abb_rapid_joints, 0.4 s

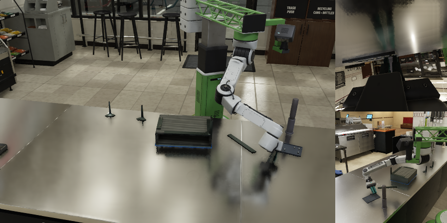R joints 51 72 -101 78 132 -89 74, 761 -9 27, -52 67 -53, -79 -61 0, 11. Torso joints 369. Base. Camera 1940 -1019 965, -85 28 -45, 32 95 -1
MoveAbsJ [51.1,72.2,-101.2,77.7,131.6,-88.9,73.9], vmax, fine, tool0;
g_MoveTo 10.9;
Set_torso [369.4];
Set_base [0.0,0.0,0.0];

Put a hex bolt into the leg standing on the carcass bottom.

MoveAbsJ [50.7,71.8,-101.1,77.2,131.4,-88.8,73.8], vmax, fine, tool0;
